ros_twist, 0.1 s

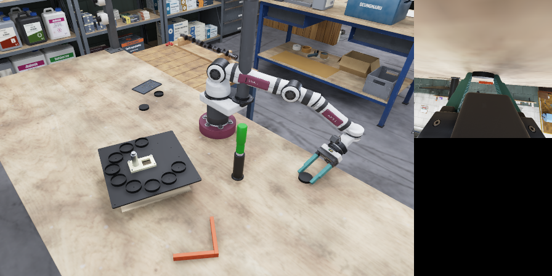R -25 461 14, 83 -18 -53, 22 98 0, 52. Camera 798 796 810, -54 -58 -61, -74 67 1

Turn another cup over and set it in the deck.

twist: {linear: {x: 0.000, y: 0.000, z: 0.000}, angular: {x: 0.00, y: 0.00, z: 0.00}}
gripper: {position: 0.047}
